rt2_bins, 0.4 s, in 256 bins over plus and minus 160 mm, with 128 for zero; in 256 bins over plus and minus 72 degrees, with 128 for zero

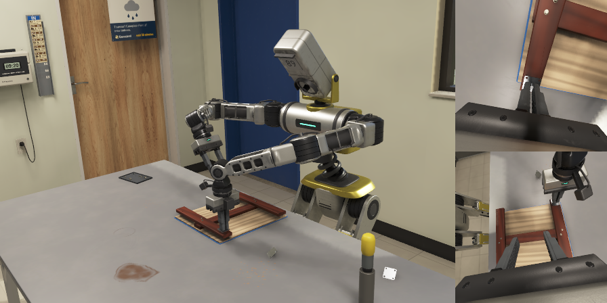R 380 -220 965, 0 57 -82, 100 0 0, 50. L 497 -58 815, -1 -2 -100, -100 7 1, 6. Base. Camera 1451 1092 1529, -62 -73 -29, -75 66 -5

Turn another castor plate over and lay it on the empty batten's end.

0 128 128 128 128 128 128 140 128 128 121 128 128 128 254 128 128 128
